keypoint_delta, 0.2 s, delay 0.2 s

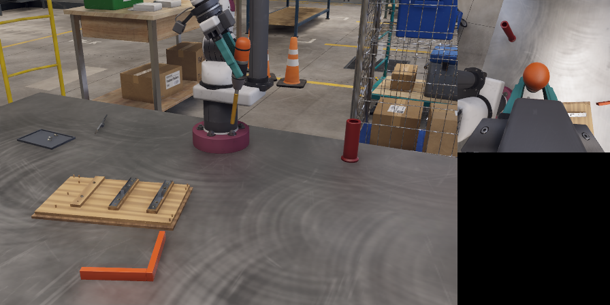R 25 280 1097, 48 88 -5, -28 10 -96, 34. Camera 1318, 0 41 91, 100 1 0

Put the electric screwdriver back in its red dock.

R596485505481500535522497551
